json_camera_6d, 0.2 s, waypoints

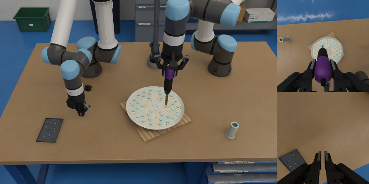R -285 100 1221, 0 71 70, 87 35 -36, 8. L 127 -83 1006, -1 71 70, -100 -4 3, 35. Camera 1034, 0 -71 -70
{"right": {"position": [-0.285, 0.100, 1.221], "rotation": [0.500, -0.609, 0.616, 0.866, 0.351, -0.355], "gripper": 0.008}, "left": {"position": [0.127, -0.083, 1.006], "rotation": [-0.051, 0.704, -0.709, -0.999, -0.040, 0.032], "gripper": 0.035}}

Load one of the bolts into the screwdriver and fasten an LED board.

{"right": {"position": [-0.333, 0.114, 1.208], "rotation": [0.494, -0.607, 0.622, 0.869, 0.352, -0.347], "gripper": 0.009}, "left": {"position": [0.077, -0.094, 1.002], "rotation": [-0.094, 0.701, -0.707, -0.996, -0.070, 0.064], "gripper": 0.025}}
